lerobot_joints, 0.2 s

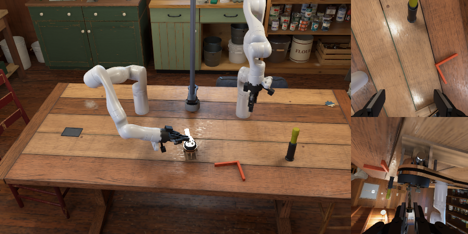R joints -17 65 -38 93 -41 56 -36, 472 -10 894, -30 89 -35, -91 -37 -16, 13. L joints 33 1 36 109 -1 70 -69, 369 341 1051, 0 0 -100, 96 -29 0, 81. Camera 1814 136 2060, -79 -11 -60, -11 99 -4
{"right_j1.pos": -17.2, "right_j2.pos": 65.0, "right_j3.pos": -38.2, "right_j4.pos": 92.8, "right_j5.pos": -41.5, "right_j6.pos": 55.5, "right_j7.pos": -36.4, "right_grip.pos": 16, "left_j1.pos": 33.1, "left_j2.pos": 1.0, "left_j3.pos": 36.3, "left_j4.pos": 109.1, "left_j5.pos": -0.6, "left_j6.pos": 70.0, "left_j7.pos": -69.5, "left_grip.pos": 94}

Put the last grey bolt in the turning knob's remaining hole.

{"right_j1.pos": -17.1, "right_j2.pos": 65.1, "right_j3.pos": -38.2, "right_j4.pos": 92.7, "right_j5.pos": -41.4, "right_j6.pos": 55.5, "right_j7.pos": -36.2, "right_grip.pos": 8, "left_j1.pos": 33.1, "left_j2.pos": 1.0, "left_j3.pos": 36.3, "left_j4.pos": 109.1, "left_j5.pos": -0.6, "left_j6.pos": 70.0, "left_j7.pos": -69.5, "left_grip.pos": 94}
